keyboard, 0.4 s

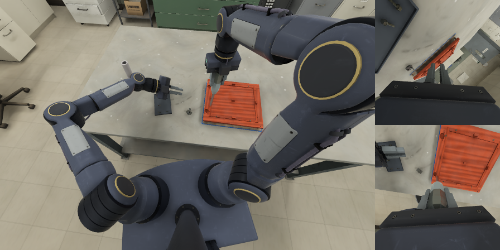R 119 435 419, -1 100 0, 99 1 14, 34. L -40 608 516, 89 44 12, 26 -71 65, 11. Base. Camera 690, 0 89 46, 100 0 0

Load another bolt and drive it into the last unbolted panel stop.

R> f14 s1 x33 L> a23 f6 s7 i20 e15 j16
